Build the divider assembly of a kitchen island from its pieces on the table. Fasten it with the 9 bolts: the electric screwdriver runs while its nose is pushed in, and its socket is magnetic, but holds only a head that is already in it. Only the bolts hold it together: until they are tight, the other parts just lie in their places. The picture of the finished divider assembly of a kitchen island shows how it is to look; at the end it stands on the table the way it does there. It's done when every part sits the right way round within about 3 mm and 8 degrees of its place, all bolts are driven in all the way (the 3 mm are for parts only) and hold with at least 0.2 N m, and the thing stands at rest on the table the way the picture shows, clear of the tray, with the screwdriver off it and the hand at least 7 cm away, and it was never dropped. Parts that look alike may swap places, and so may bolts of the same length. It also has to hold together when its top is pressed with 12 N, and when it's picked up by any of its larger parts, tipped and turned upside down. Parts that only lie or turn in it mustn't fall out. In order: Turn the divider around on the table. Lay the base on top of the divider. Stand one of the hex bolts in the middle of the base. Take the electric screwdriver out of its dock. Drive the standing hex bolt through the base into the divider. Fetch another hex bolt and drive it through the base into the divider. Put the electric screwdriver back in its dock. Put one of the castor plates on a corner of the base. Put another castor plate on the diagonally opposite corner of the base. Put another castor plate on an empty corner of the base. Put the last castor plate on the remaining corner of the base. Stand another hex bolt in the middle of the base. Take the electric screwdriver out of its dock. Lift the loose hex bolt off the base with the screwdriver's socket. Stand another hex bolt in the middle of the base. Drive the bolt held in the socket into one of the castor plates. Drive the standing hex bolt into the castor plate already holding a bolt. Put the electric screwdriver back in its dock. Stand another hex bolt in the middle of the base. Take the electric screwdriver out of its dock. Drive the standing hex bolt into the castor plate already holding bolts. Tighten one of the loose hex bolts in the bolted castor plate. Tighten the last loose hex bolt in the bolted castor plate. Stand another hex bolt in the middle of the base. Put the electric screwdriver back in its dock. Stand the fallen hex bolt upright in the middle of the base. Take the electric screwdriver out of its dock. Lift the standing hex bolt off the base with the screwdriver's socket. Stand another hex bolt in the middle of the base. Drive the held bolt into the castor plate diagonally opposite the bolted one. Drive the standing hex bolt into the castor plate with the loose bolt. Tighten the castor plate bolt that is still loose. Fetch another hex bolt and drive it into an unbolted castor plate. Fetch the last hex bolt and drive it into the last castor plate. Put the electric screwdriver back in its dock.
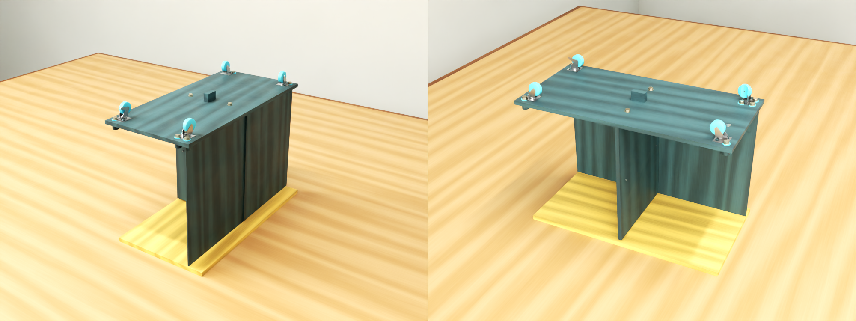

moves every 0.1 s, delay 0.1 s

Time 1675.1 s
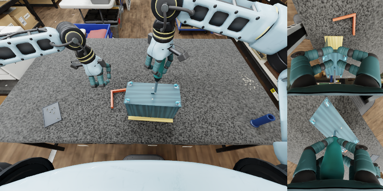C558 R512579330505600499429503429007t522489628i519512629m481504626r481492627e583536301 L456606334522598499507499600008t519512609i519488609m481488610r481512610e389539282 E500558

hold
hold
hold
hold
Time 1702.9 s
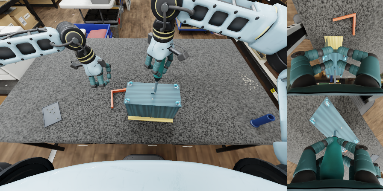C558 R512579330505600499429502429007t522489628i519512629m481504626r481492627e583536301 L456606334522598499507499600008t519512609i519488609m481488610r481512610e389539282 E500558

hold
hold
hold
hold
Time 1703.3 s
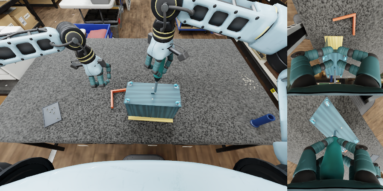C558 R512579330505600499429502429007t522489628i519512629m481504626r481492627e583536301 L456606334522598499507499600008t519512609i519488609m481488610r481512610e389539282 E500558

hold
hold
hold
R501498498
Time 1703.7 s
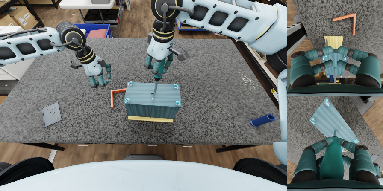C558 R512579330505600499429502429007t522489628i519512629m481504626r481492627e583536301 L456606334522598499507499600008t519512609i519488609m481488610r481512610e389539282 E500558

R501497499
hold
R501497499
hold
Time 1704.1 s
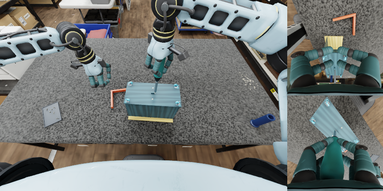C558 R512579330505600499429502429007t522489628i519512629m481504626r481492627e583536301 L456606334522598499507499600008t519512609i519488609m481488610r481512610e389539282 E500558

R502498498
hold
hold
hold
hold
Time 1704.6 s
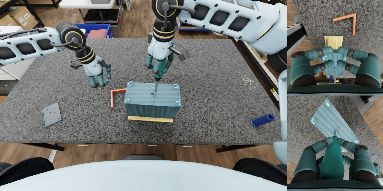C558 R512579330505600499429503429007t522489628i519512629m481504626r481492627e583536301 L456606334522598499507499600008t519512609i519488609m481488610r481512610e389539282 E500558

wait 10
R500499497
hold
hold
hold
hold
R501498499
hold
hold
hold
hold
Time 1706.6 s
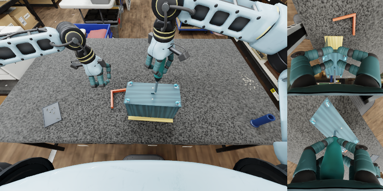C558 R512579330505600499429503429007t522489628i519512629m481504626r481492627e583536301 L456606334522598499507499600008t519512609i519488609m481488610r481512610e389539282 E500558

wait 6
R501499498
R501500498
hold
hold
hold
hold
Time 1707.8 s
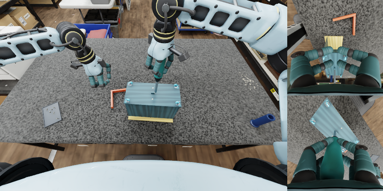C558 R512579330505600499429503429007t522489628i519512629m481504626r481492627e583536301 L456606334522598499507499600008t519512609i519488609m481488610r481512610e389539282 E500558

hold
hold
hold
hold
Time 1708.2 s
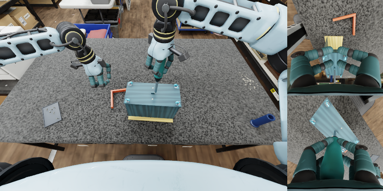C558 R512579330505600499429503429007t522489628i519512629m481504626r481492627e583536301 L456606334522598499507499600008t519512609i519488609m481488610r481512610e389539282 E500558

hold
hold
hold
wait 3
R500498499
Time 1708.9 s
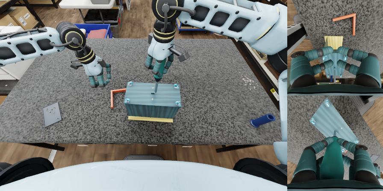C558 R512579330505600499429503429007t522489628i519512629m481504626r481492627e583536301 L456606334522598499507499600008t519512609i519488609m481488610r481512610e389539282 E500558

R500497499
hold
hold
R500497499
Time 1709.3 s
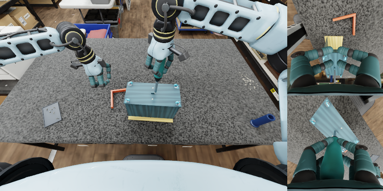C558 R512579330505600499429503430007t522489628i519512629m481504626r481492627e583536301 L456606334522598499507499600008t519512609i519488609m481488610r481512610e389539282 E500558

R499498499
hold
hold
hold
